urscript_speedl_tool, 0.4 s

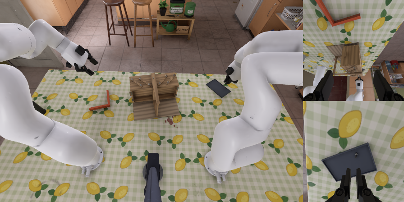R 509 703 630, -4 100 3, 22 4 -97, 11. L -325 540 582, 57 82 -2, 4 0 100, 75. Camera 796, 0 83 55, 100 0 0

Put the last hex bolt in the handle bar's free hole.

speedl(in_tool([0.028, 0.004, 0.045, -0.07, 0.05, 0.16]), a=5) # right
rq_move(224) # right
speedl(in_tool([0.000, 0.000, 0.000, 0.00, 0.00, 0.00]), a=5) # left
rq_move(40) # left
